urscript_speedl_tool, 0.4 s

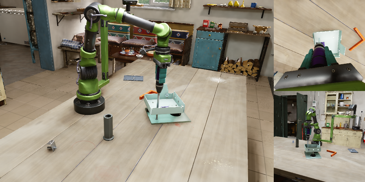R 124 369 972, 1 100 -1, -27 1 96, 37. Camera 1361, 2 41 91, 100 -4 0

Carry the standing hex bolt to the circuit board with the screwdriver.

speedl(in_tool([0.001, 0.001, 0.000, -0.02, -0.02, -1.42]), a=5)
rq_move(252)
